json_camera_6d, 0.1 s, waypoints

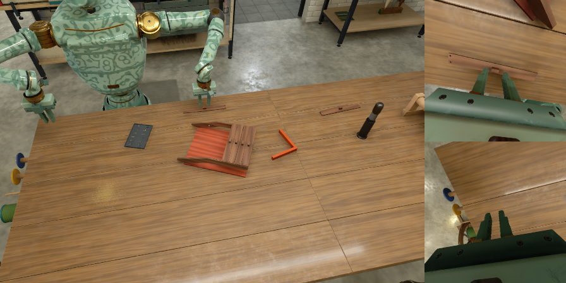R -696 -94 1259, 0 65 76, 99 -13 11, 17. L -40 -195 1499, -1 64 77, -99 12 -11, 32. Base. Camera 1068, 0 -64 -77
{"right": {"position": [-0.696, -0.094, 1.259], "rotation": [-0.170, -0.751, 0.638, 0.985, -0.133, 0.107], "gripper": 0.017}, "left": {"position": [-0.040, -0.195, 1.499], "rotation": [0.165, 0.756, -0.634, -0.986, 0.122, -0.110], "gripper": 0.032}, "base": [0.000, 0.000, 0.000]}

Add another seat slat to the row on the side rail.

{"right": {"position": [-0.697, -0.094, 1.260], "rotation": [-0.170, -0.750, 0.639, 0.985, -0.133, 0.107], "gripper": 0.017}, "left": {"position": [-0.040, -0.185, 1.510], "rotation": [0.185, 0.752, -0.633, -0.983, 0.139, -0.123], "gripper": 0.032}, "base": [0.000, 0.000, 0.000]}
